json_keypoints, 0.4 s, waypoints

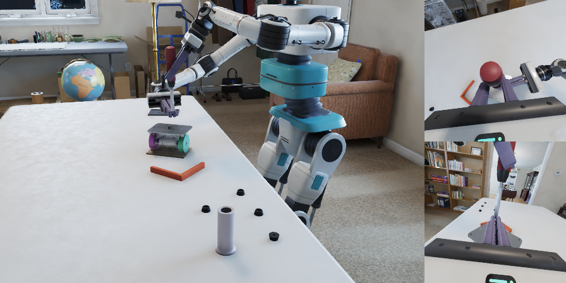R 556 6 150, 9 99 -13, 100 -9 0, 4. L 564 15 291, 55 -14 -82, -25 -97 0, 30. Base. Camera 981 1400 572, -36 -87 -34, -92 39 0
{"right": {"points": [544.6, -112.6, 165.7, 544.0, 7.0, 150.4, 567.4, 4.8, 150.3]}, "left": {"points": [497.7, 32.8, 389.0, 557.6, -9.0, 290.5, 570.4, 39.7, 290.5]}, "base": [0.0, 0.0, 0.000]}

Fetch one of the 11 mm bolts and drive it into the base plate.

{"right": {"points": [544.7, -112.4, 167.2, 543.4, 7.3, 152.9, 567.5, 5.2, 152.9]}, "left": {"points": [497.8, 32.7, 393.5, 558.4, -4.1, 294.7, 568.8, 34.9, 294.8]}, "base": [-0.1, -0.1, 0.000]}
